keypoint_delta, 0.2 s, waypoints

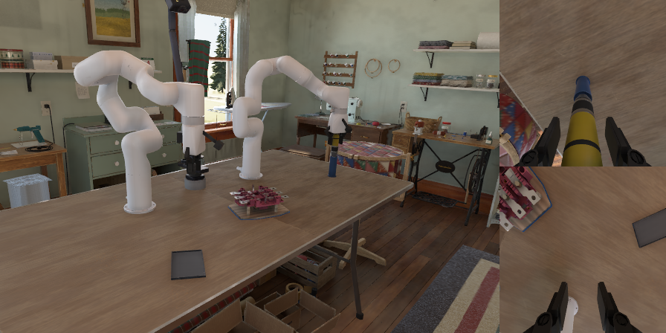R -185 355 1221, 0 100 -1, -23 -1 -97, 40. L 475 384 1896, -2 100 5, -91 0 -41, 60. Camera 1345, 1 28 96, 100 -3 0

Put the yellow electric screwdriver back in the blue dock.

R500500500 L500493500500501500500501500
